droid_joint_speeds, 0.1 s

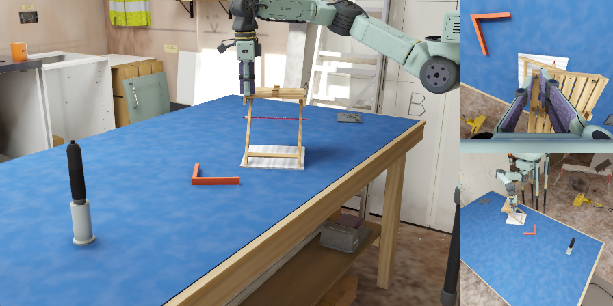R joints 10 114 -91 75 -65 97 34, 723 289 226, -3 -1 -100, 53 -85 0, 12. Torso joints 621. Base. Camera -122 1554 529, 56 -77 -32, -81 -58 -1

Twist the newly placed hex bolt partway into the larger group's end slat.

[-0.01, -0.09, 0.10, -0.02, -0.12, 0.10, -1.14, 0.90, 0.000, 0.000, 0.000, 0.00]
